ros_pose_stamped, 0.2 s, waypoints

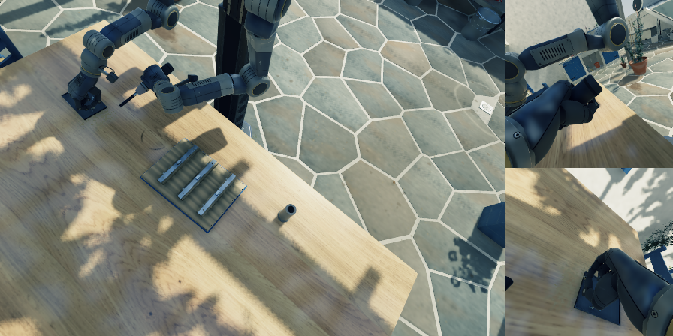R 488 -179 55, 1 2 -100, 99 -12 1, 0, tips 18 39 106, 19 51 107, 7 45 63, -10 43 56, -22 42 51. L 246 -80 104, -33 -39 -86, 10 89 -44, 0, tips 36 -65 102, 20 -35 71, 5 -34 71, -9 -30 67, -21 -29 65. Base. Camera 662 555 907, -42 -15 -89, -63 76 17
right_pose: {position: {x: 0.4883, y: -0.1791, z: 0.0554}, orientation: {x: -0.749, y: -0.663, z: -0.011, w: 0.003}}
right_gripper: {position: 0.0000}
right_thumb: {thumb_x: 0.0180, thumb_y: 0.0391, thumb_z: 0.1057}
right_index: {index_x: 0.0194, index_y: 0.0514, index_z: 0.1074}
right_middle: {middle_x: 0.0067, middle_y: 0.0448, middle_z: 0.0627}
right_ring: {ring_x: -0.0100, ring_y: 0.0431, ring_z: 0.0559}
right_little: {little_x: -0.0217, little_y: 0.0418, little_z: 0.0511}
left_pose: {position: {x: 0.2460, y: -0.0798, z: 0.1044}, orientation: {x: -0.087, y: -0.960, z: 0.217, w: 0.155}}
left_gripper: {position: 0.0000}
left_thumb: {thumb_x: 0.0362, thumb_y: -0.0653, thumb_z: 0.1018}
left_index: {index_x: 0.0196, index_y: -0.0353, index_z: 0.0712}
left_middle: {middle_x: 0.0052, middle_y: -0.0338, middle_z: 0.0709}
left_ring: {ring_x: -0.0088, ring_y: -0.0296, ring_z: 0.0670}
left_little: {little_x: -0.0211, little_y: -0.0286, little_z: 0.0654}
base: {forward: 0.0000, left: 0.0000, turn_left: 0.000}

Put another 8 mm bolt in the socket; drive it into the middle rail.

right_pose: {position: {x: 0.4780, y: -0.1356, z: 0.0454}, orientation: {x: -0.519, y: -0.853, z: -0.006, w: 0.042}}
right_gripper: {position: 0.0006}
right_thumb: {thumb_x: 0.0188, thumb_y: 0.0441, thumb_z: 0.1032}
right_index: {index_x: 0.0200, index_y: 0.0474, index_z: 0.1050}
right_middle: {middle_x: 0.0066, middle_y: 0.0445, middle_z: 0.0633}
right_ring: {ring_x: -0.0101, ring_y: 0.0434, ring_z: 0.0557}
right_little: {little_x: -0.0211, little_y: 0.0411, little_z: 0.0513}
left_pose: {position: {x: 0.2525, y: -0.0874, z: 0.0244}, orientation: {x: -0.080, y: -0.961, z: 0.215, w: 0.152}}
left_thumb: {thumb_x: 0.0340, thumb_y: -0.0709, thumb_z: 0.0985}
left_index: {index_x: 0.0207, index_y: -0.0434, index_z: 0.0553}
left_middle: {middle_x: 0.0054, middle_y: -0.0428, middle_z: 0.0580}
left_ring: {ring_x: -0.0105, ring_y: -0.0397, ring_z: 0.0512}
left_little: {little_x: -0.0228, little_y: -0.0407, little_z: 0.0465}
base: {forward: -0.0001, left: 0.0006, turn_left: 0.000}
